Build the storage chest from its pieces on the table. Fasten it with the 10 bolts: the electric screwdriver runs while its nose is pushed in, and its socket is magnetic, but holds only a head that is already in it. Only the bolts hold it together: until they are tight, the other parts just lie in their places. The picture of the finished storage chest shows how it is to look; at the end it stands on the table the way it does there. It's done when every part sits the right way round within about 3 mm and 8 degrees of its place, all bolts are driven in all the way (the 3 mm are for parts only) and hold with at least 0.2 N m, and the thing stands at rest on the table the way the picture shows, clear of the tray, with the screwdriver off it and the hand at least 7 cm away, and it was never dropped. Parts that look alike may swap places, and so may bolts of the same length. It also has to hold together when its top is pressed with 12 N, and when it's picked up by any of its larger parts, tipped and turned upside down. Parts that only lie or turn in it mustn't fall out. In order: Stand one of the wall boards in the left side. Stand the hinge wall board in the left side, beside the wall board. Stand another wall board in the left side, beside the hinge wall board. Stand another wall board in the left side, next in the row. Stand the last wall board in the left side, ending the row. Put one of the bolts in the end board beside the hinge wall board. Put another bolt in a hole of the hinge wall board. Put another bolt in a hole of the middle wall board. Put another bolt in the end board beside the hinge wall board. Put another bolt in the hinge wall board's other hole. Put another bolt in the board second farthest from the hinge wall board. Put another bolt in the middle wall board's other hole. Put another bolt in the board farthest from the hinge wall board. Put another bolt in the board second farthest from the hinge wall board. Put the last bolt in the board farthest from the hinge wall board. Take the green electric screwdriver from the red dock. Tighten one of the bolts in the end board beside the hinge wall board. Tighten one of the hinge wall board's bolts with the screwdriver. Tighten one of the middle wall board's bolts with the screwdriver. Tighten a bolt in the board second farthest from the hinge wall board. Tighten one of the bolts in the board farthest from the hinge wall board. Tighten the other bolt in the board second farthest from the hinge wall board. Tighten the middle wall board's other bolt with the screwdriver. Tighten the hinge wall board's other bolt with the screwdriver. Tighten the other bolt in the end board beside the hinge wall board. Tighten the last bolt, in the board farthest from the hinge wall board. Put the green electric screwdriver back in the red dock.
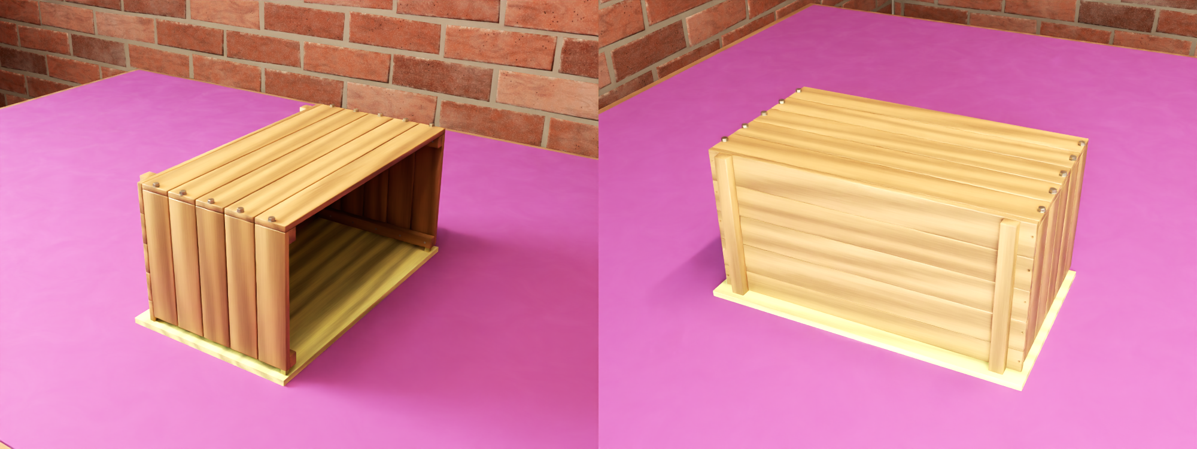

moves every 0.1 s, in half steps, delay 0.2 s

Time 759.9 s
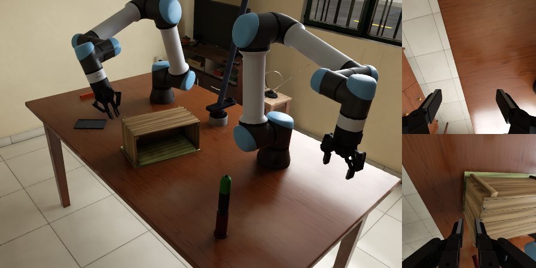C529 R413671582534594491582475551018 L613657475500600501450499586084

R473500533505556502500
R471500534507556501505
R472498531504554500500
R472498529504554500500
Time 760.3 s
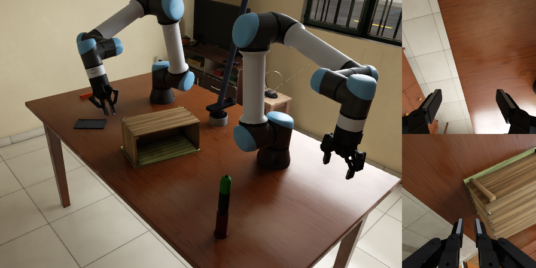C529 R406671590527594481596474506019 L613657475500600501450499586084

R472500529504556500500
R472502531504556498500
R472500531503554496500
R470502532502556495500
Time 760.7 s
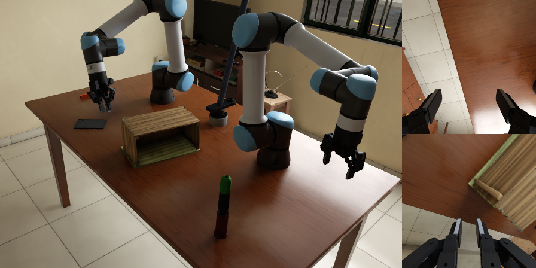C529 R400671596518595474590473466023 L613657475500600501450499586084

R472502531498554492503
R472504531495554491500
R473502531495554491500
R473504531494554489496
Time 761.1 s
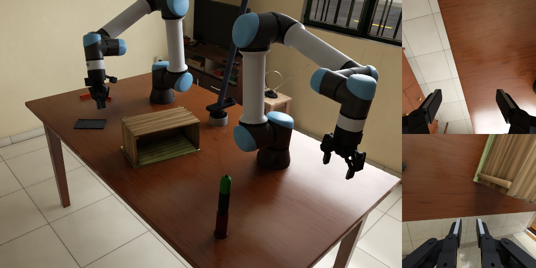C529 R393671603511594466566468432026 L613657475500600501450499586084

R471502530493554488500
R471504530493554488500
R472504531492554490500
R470504532492554490500
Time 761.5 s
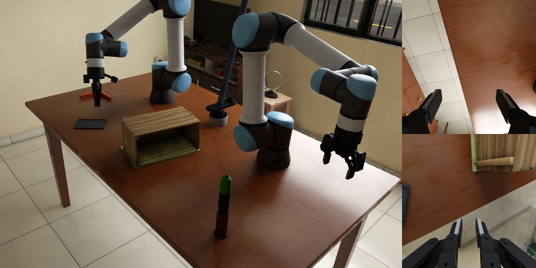C529 R387671610504591459530460414022 L613657475500600501450499586084

R471502530492552489500
R470502532493554488500
R472504531492554489504
R473508531489554488500
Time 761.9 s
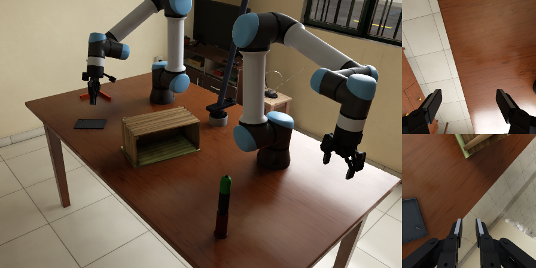C529 R381672617494589454490454412022 L613657475500600501450499586084

R476514527488552486497
R478516526487550484500
R478520523484550484500
R479524520482550485500
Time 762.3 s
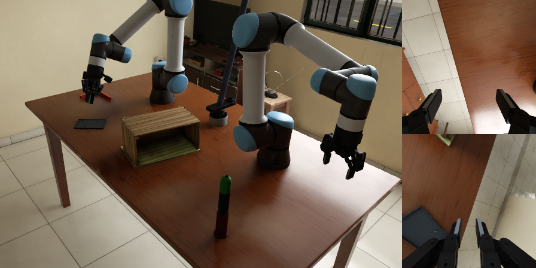C529 R376674623485586451456450425024 L613657475500600501450499586084

R481530519480548484500
R481534519479548482500
R481536519476546481500
R481536519474546482500
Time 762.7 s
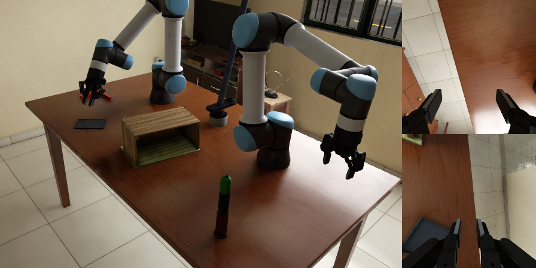C529 R371680627477581447427449455024 L613657475500600501450499586084

R483536519474546482500
R482538517476546481500
R482538517476548481500
R482536517474548482500
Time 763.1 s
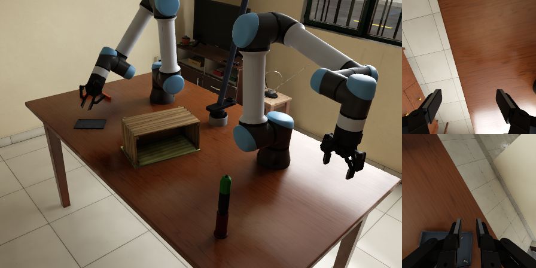C529 R367688632467574442409458498024 L613657475500600501450499586084

R485536518475546484500
R484536516475546484500
R484536516474546482500
R483536519474546482500
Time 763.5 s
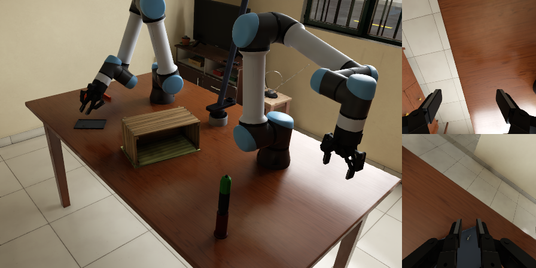C529 R363696636456569442411474537024 L613657475500600501450499586084

R485534518478544485500
R485534515481540486500
R488534511484530488500
R492538507489520492500
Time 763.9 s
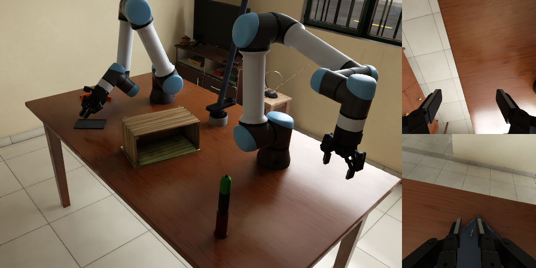C529 R360703640446566447426493567024 L613657475500600501450499586084

R495538503494512497500
R498530501
R500520500
hold
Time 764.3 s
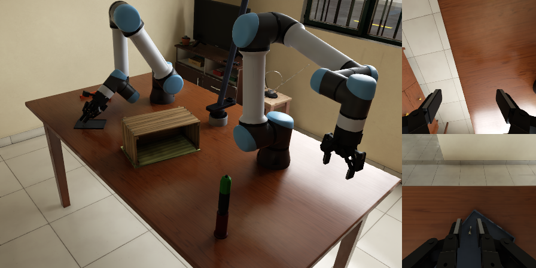C529 R359711641443565449433500575024 L613657475500600501450499586084

hold
hold
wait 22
R500502500500500500490
R501504502
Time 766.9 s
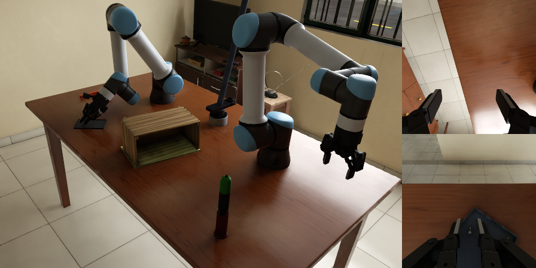C529 R359712641443565449433500575024 L613657475500600501450499586084

R503504505500498500497
R503506505
R502508504
R501508502
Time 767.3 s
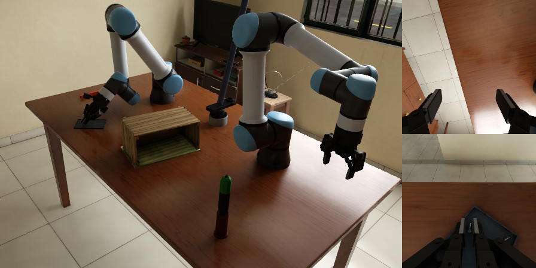C529 R359712641444565449433500574011 L613657475500600501450499586084

R498506501
R497506499
R499506498
R500506500
